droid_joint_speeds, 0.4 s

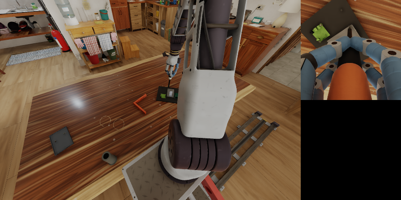R joints 38 33 104 -1 43 40, 712 -338 933, -1 -1 -100, 23 -97 1, 0, tips 19 -6 145, 18 6 146, -18 6 146, -18 -10 146. Torso joints 416. Base. Head -34 50. Camera 273 147 1383, 53 -36 -77, -56 -83 0

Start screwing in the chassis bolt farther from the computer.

[0.16, -0.03, 0.00, 0.31, 0.04, 0.32, 1.00, 0.000, 0.000, 0.000, 0.000, 0.000, 0.000, 0.000, 0.000, 0.000, 0.000, 0.000, 0.000, 0.000, 0.000, 0.000, 0.000, 0.00, 0.00]
